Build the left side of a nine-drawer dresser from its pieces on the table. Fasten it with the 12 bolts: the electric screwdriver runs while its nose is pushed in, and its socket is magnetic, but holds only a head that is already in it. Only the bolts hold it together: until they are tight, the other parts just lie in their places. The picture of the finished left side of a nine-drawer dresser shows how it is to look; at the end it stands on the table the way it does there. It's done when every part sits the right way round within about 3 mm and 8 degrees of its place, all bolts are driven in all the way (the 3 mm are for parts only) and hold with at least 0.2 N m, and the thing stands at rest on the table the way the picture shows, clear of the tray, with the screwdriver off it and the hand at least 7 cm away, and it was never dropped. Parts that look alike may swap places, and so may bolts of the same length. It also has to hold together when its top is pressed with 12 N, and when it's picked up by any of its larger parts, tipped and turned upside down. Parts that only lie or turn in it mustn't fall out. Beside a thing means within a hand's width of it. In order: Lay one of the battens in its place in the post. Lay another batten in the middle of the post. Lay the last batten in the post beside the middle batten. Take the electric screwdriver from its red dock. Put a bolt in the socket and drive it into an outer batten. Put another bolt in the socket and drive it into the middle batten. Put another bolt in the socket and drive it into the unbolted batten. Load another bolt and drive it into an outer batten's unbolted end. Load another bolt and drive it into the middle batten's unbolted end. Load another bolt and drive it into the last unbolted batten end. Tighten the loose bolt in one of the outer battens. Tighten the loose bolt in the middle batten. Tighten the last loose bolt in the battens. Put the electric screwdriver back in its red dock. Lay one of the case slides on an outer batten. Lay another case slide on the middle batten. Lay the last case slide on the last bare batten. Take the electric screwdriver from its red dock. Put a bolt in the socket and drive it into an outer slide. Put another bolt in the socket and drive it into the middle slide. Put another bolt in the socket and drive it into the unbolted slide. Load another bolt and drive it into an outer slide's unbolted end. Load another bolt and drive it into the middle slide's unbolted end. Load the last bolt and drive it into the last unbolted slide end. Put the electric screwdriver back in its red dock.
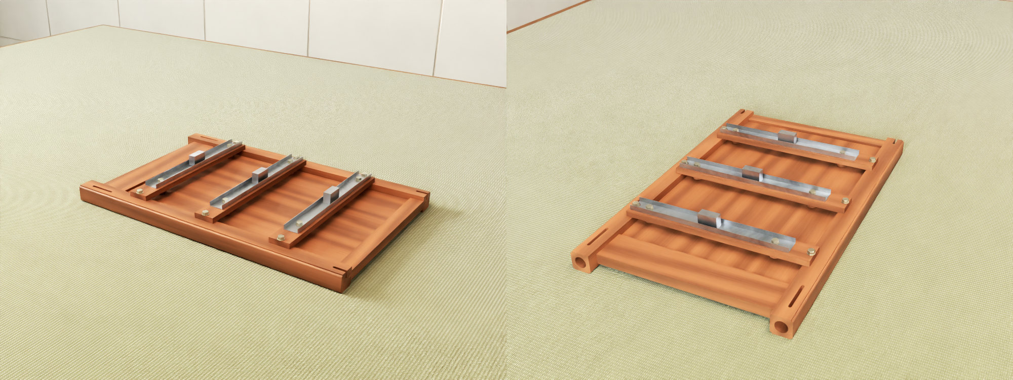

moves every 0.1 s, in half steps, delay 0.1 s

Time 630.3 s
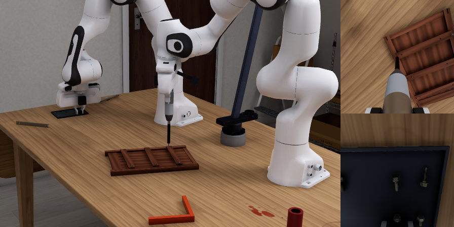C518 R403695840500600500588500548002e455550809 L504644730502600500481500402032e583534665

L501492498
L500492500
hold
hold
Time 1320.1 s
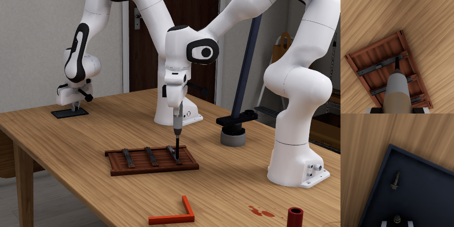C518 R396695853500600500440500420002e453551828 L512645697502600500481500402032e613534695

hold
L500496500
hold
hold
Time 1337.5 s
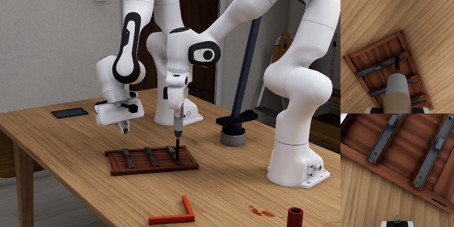C518 R466679728529589465424499435002e486539792 L512647697501600499481499402032e613534696

R546518416493502494500
R541522425493502494500
R532526441495502494500
R526530456
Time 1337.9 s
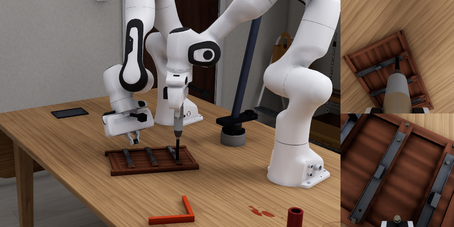C518 R476684711532586461423500436002e481546782 L512647697501600499481499402032e613534696

R514526473
R508522486
R502514492
R501508496
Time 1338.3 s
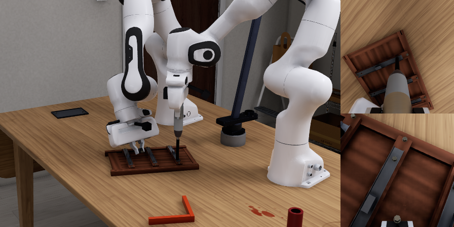C518 R479689706533586460423500437002e479550777 L512647697501600499481499402032e613534696

hold
hold
hold
hold
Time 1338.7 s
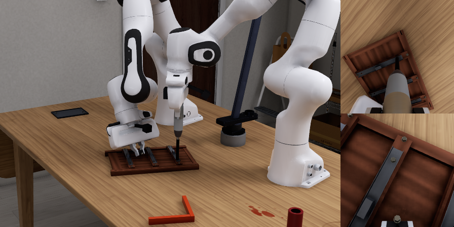C518 R479689705533586460423500437002e479551777 L512647697501600499481499402032e613534696

hold
hold
hold
hold
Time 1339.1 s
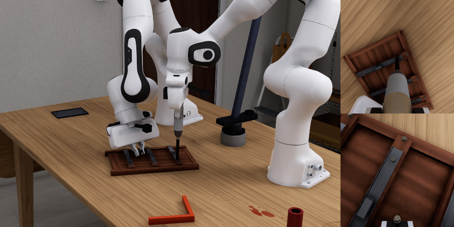C518 R479689705533586460423500437002e479551777 L512647697501600499481499402032e613534696

hold
hold
hold
hold
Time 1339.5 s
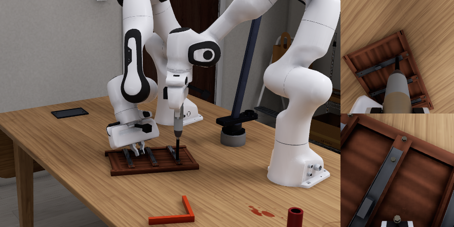C518 R479689705533586460423500437002e479551777 L512647697501600499481499402032e613534696

hold
hold
hold
hold
